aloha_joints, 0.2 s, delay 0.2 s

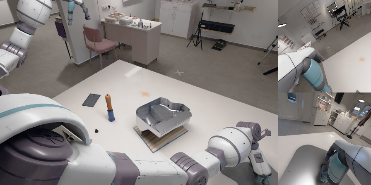R joints 49 25 2 42 -19 -100 127, 662 -699 27, 10 -17 -98, -82 -57 2, 8, tips 25 38 133, 26 78 136, 8 55 93. L joints 69 55 -15 93 58 -102 11, 692 523 599, 0 0 -100, -100 0 0, 119, tips 21 14 152, 30 -130 154, 6 -130 154. Torso joints 560. Base. Camera 16 -441 884, 63 46 -63, 58 -81 -1
[1.203, 0.956, -0.259, 1.616, 1.012, -1.782, 0.192, 1.00, 0.021, 0.014, 0.152, 0.030, -0.130, 0.154, 0.006, -0.130, 0.154, 0.856, 0.443, 0.038, 0.729, -0.330, -1.742, 2.216, 0.06, 0.025, 0.038, 0.133, 0.026, 0.078, 0.136, 0.008, 0.055, 0.093, 0.560, 0.000, 0.000, 0.000]

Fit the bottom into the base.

[1.202, 0.956, -0.259, 1.616, 1.012, -1.782, 0.192, 1.00, 0.021, 0.013, 0.152, 0.030, -0.130, 0.154, 0.006, -0.130, 0.154, 0.865, 0.440, 0.040, 0.673, -0.330, -1.700, 2.227, 0.07, 0.024, 0.038, 0.133, 0.027, 0.078, 0.135, 0.008, 0.054, 0.093, 0.560, 0.000, 0.000, 0.000]
